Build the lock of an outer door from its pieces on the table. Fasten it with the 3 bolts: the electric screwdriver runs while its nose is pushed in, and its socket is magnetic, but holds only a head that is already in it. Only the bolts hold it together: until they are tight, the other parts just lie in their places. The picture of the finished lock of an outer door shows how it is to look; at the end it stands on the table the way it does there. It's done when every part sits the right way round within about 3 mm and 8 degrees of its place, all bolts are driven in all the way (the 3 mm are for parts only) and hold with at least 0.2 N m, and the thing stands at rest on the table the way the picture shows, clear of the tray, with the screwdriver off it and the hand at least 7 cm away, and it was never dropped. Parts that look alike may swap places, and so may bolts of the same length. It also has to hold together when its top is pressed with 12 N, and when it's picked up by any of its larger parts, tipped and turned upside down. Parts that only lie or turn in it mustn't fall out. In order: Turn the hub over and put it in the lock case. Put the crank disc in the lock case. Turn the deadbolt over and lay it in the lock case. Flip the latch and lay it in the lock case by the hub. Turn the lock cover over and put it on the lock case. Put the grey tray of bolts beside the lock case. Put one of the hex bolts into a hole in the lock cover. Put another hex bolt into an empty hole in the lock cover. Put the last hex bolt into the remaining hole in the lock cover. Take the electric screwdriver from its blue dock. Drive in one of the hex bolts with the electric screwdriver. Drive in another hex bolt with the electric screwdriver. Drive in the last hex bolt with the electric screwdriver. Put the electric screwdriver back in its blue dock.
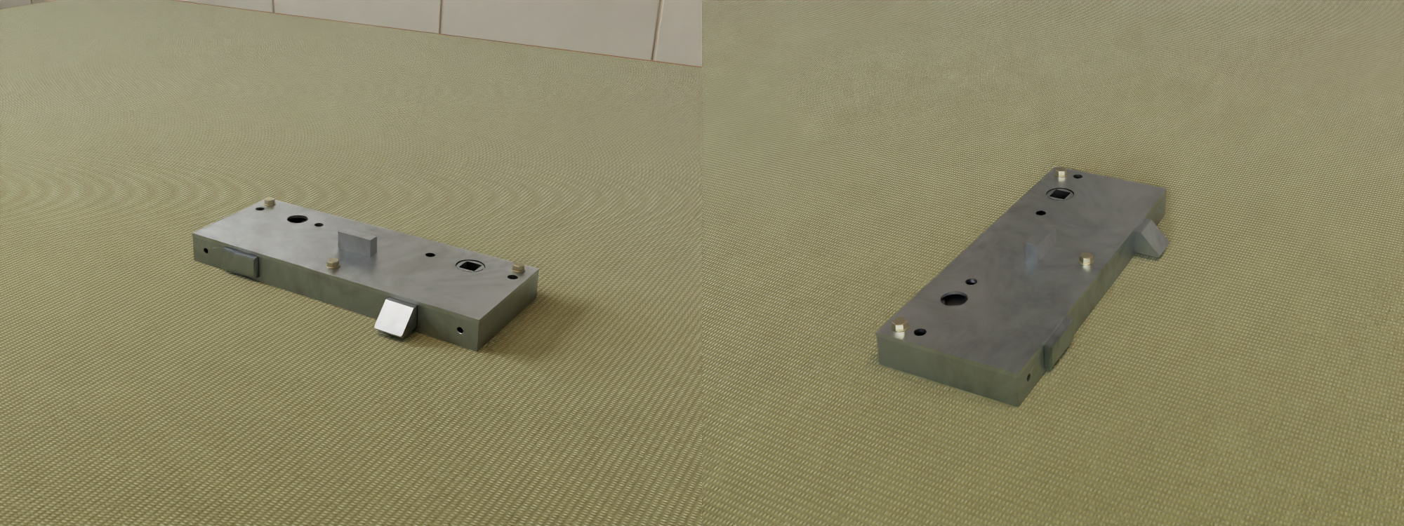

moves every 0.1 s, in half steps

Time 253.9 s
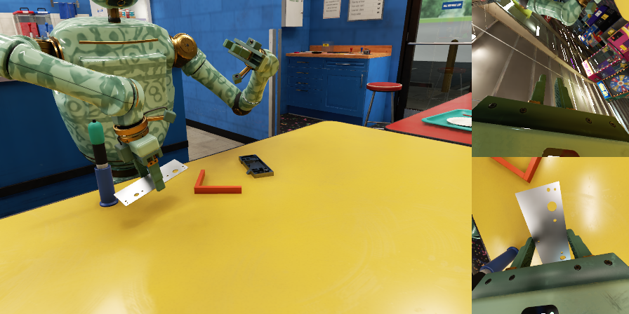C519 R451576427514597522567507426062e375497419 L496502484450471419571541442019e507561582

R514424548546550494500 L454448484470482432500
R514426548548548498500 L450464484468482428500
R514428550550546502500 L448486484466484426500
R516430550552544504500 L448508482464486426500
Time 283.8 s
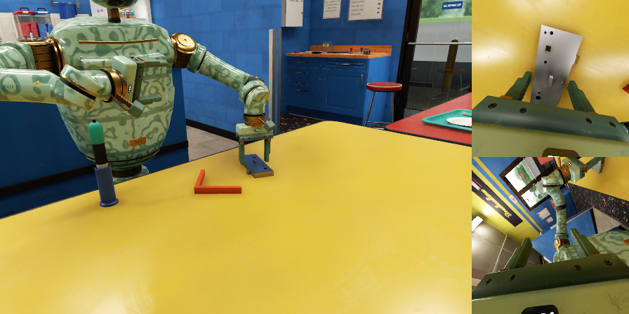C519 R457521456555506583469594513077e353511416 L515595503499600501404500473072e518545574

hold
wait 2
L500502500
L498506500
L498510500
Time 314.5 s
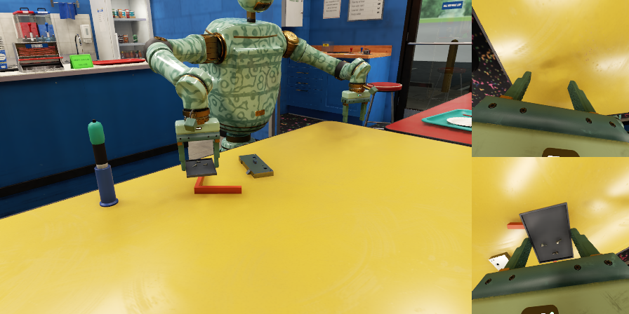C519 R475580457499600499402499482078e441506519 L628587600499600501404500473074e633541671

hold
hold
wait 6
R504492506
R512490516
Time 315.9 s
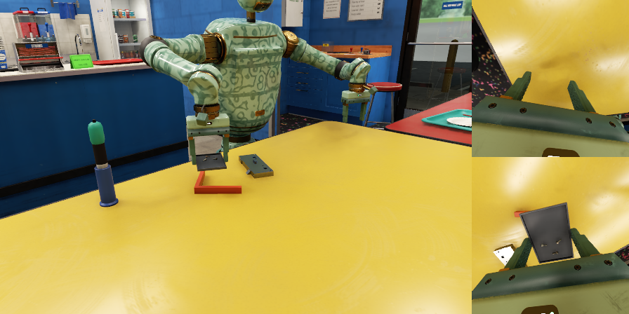C519 R483579466499600499402499482078e437505521 L628587599499600501404500473074e633541671

R564488574
R566492576e506490498
R566496580
R566500580
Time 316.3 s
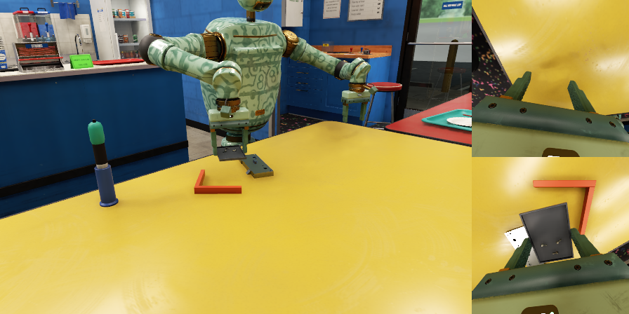C519 R497578482499600499402499482078e438504521 L628587599499600501404500473074e633540671

R566504578
R566504576e534492486
R564506576
R564508578
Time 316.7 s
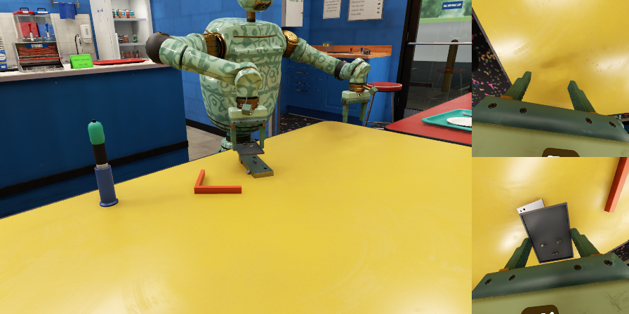C519 R511581498499600499402499482078e444503518 L628588599499600501404500473074e633541671

R564510578
R564514574e562494484
R562516570
R562516570
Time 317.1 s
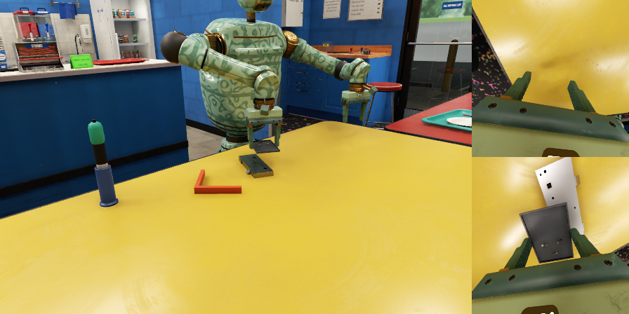C519 R525585513499600499402499482078e457503515 L628588599499600501404500473074e633541671

R558518570
R556522568
R554524564
R552524560e574512502
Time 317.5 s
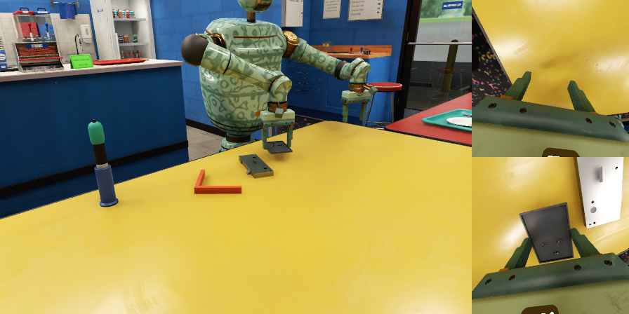C519 R537591528499600500402499482078e473506514 L628587600500600501404500473074e633541671

R544520552
R530514538
R516504522
R506498510
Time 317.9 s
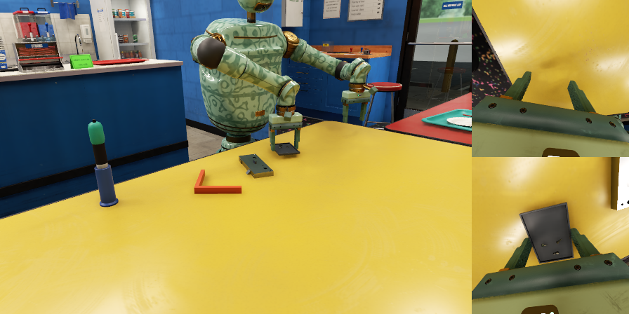C519 R544596536499600500402499482078e483508514 L628587600499600501404500473074e633541671

hold
hold
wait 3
R498494502
R498496502
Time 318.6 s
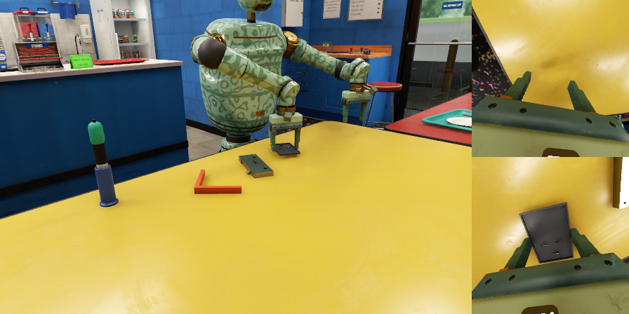C519 R544596536500600500402500482078e483508514 L628587600499600501404500473074e633541671

R500500502
R500502502
R500502502
R500502502
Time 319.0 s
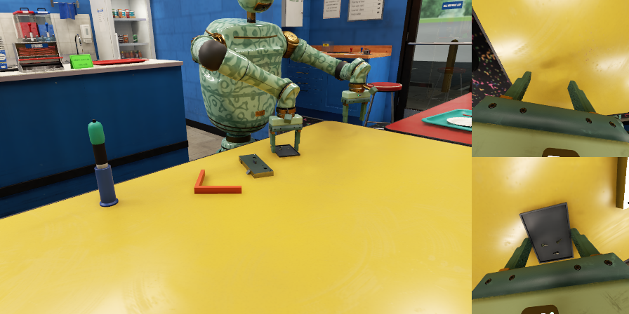C519 R544598537500600500402500482078e484509514 L628587600499600501404500473074e633541671

R500504502
R498504502
R500494502
R498494502
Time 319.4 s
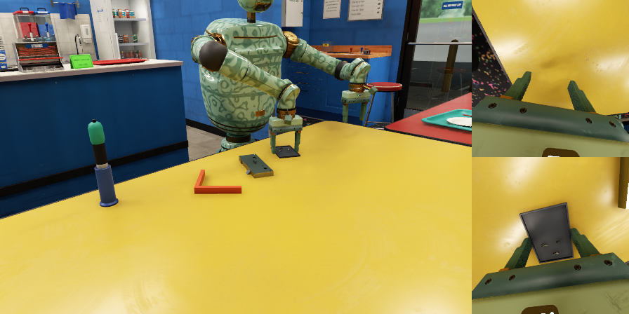C519 R545599537500600500402500482078e484510515 L628587600499600501404500473074e633541671

hold
hold
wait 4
R500498500500500500516
hold
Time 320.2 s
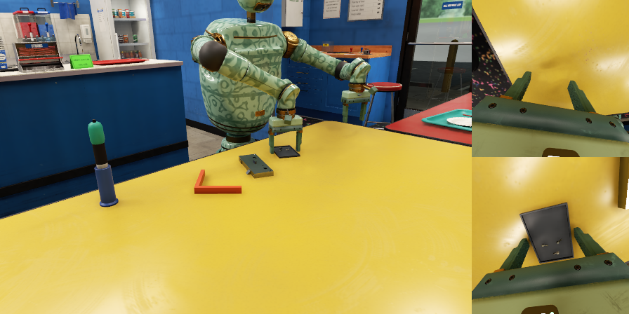C519 R545599537500600500402499482094e484510515 L628587600499600501404500473074e633541671

hold
hold
R498498502
R498492502
R498484500
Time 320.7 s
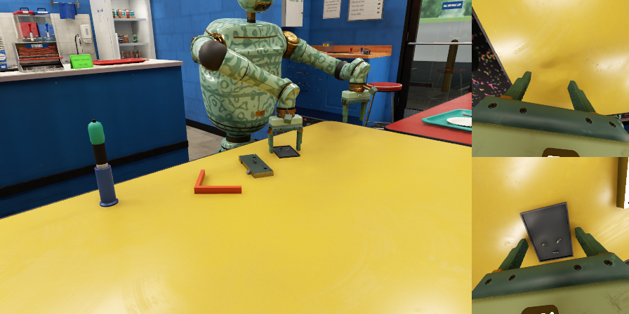C519 R544598537499600500402499482094e484510515 L628587600499600501404500473074e633541671

R498474500
R498466500
R500462502
R502464502
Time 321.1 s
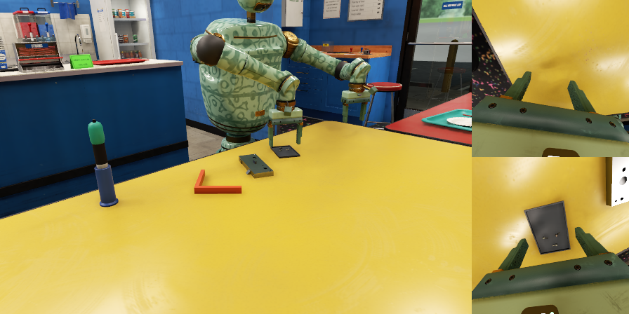C519 R544591537500600500402500482094e482506514 L628587600499600501404500473074e633541671

R500474500
R500484500
hold
hold
hold
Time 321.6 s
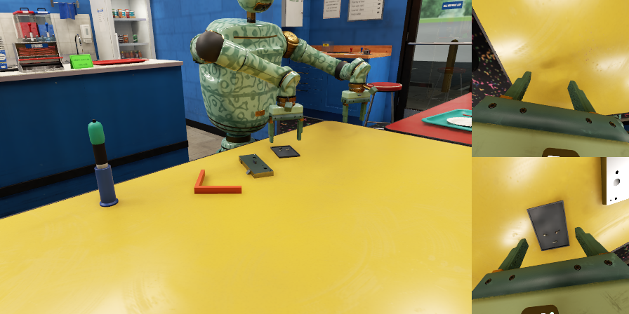C519 R544588537499600500402499482094e482503514 L628587600499600501404500473074e633541671

hold
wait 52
R500494502502508498500
R500490502502518496460
R500484504504536494460
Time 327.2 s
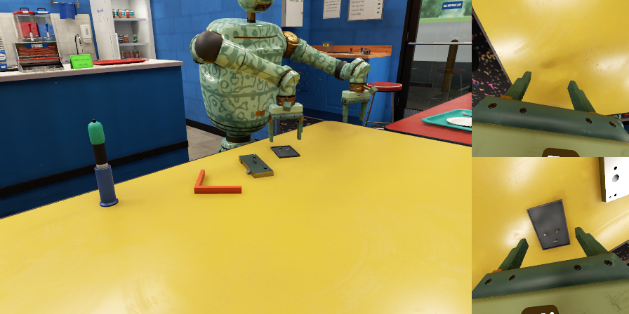C519 R544587537501600501401501488088e481503514 L628587600499600501404500473074e633541671

R498478506508554490460
R498476506512568488473
R498478506514574488500
R498482506516576490500
